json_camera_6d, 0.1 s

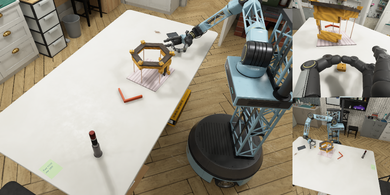R 227 -386 1848, -74 63 -23, -65 -60 46, 0, tips 0 -13 158, 30 100 174, 0 10 161, -30 106 172. Base. Camera 1154, 0 -68 -73
{"arm": {"position": [0.227, -0.386, 1.848], "rotation": [-0.146, -0.495, -0.856, -0.652, -0.603, 0.460], "gripper": 0.000, "thumb": [0.000, -0.013, 0.158], "index": [0.030, 0.100, 0.174], "middle": [0.000, 0.010, 0.161], "ring": [-0.030, 0.106, 0.172]}, "base": [0.000, 0.000, 0.000]}

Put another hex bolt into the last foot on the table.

{"arm": {"position": [0.228, -0.373, 1.859], "rotation": [-0.135, -0.511, -0.849, -0.613, -0.630, 0.477], "gripper": 0.000, "thumb": [0.000, -0.009, 0.155], "index": [0.030, 0.100, 0.174], "middle": [0.000, 0.005, 0.158], "ring": [-0.030, 0.111, 0.168]}, "base": [0.000, 0.000, 0.000]}
